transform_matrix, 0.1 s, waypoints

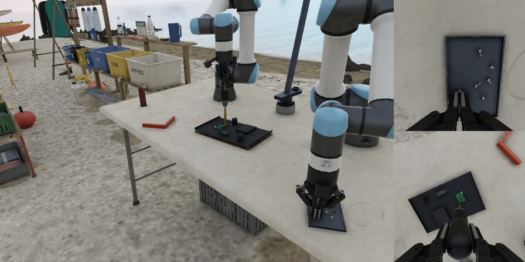R 389 -58 234, 0 0 -100, -26 -97 0, 36. L 622 571 28, 0 0 -100, -58 81 0, 2. Camera 1263 898 590, -54 -73 -41, -79 61 -6
right matrix: 0.966 -0.259 0.001 0.389 -0.259 -0.966 -0.003 -0.058 0.002 0.002 -1.000 0.234; gripper: 0.036
left matrix: -0.814 -0.580 0.001 0.622 -0.580 0.814 -0.005 0.571 0.002 -0.004 -1.000 0.028; gripper: 0.002

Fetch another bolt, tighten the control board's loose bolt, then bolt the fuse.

right matrix: 0.966 -0.259 0.001 0.388 -0.259 -0.966 -0.002 -0.060 0.001 0.001 -1.000 0.234; gripper: 0.021
left matrix: -0.814 -0.581 0.001 0.622 -0.581 0.814 -0.005 0.571 0.002 -0.004 -1.000 0.026
